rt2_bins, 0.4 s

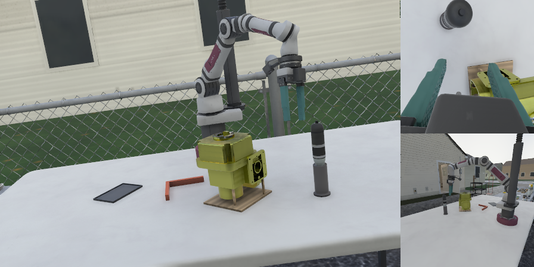R 491 229 989, 24 -6 -97, 60 -78 20, 55. Camera 1689 -28 1258, -97 -2 -23, 2 99 -14

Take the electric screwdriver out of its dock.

0 136 151 117 171 126 101 79
